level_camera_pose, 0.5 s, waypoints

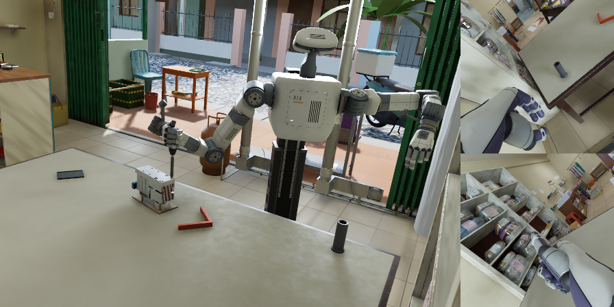R -120 456 1445, 93 -1 -38, -38 -7 -92, 0, tips 64 95 79, 22 35 68, 6 30 63, -11 33 68, -28 42 75. L 733 494 1417, 0 100 0, 56 0 83, 16, tips 15 -31 124, 23 -62 125, 6 -62 125, -10 -40 66, -21 -39 60. Base. Camera 778, 3 34 94, 100 -9 0
R470614611593499462462493408000t500500500i500500500m500500500r500500500l500500500 L683624604500600500556500583016t500500500i500500500m500500500r500500500l500500500 B500500500

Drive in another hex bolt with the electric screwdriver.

R470616611593498462462493408000t499501500i500502496m500503495r499501496l500501498 Lt500501500
